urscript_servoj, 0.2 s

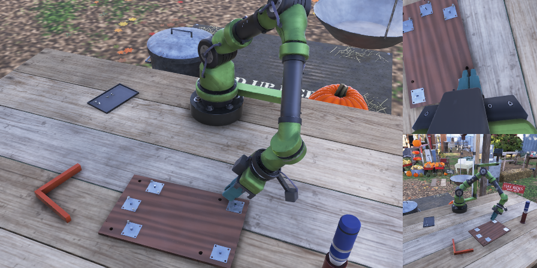R joints -62 46 -34 98 -23 72 106, 354 160 796, -1 -53 -85, -100 1 0, 6. Camera 966 331 1502, -72 -29 -64, -36 93 -1
servoj([-1.0904, 0.7971, -0.5888, 1.7066, -0.3982, 1.2543, 1.8524])
rq_move(237)

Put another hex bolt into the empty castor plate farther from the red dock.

servoj([-1.0709, 0.7981, -0.5619, 1.7019, -0.4233, 1.2585, 1.8800])
rq_move(236)
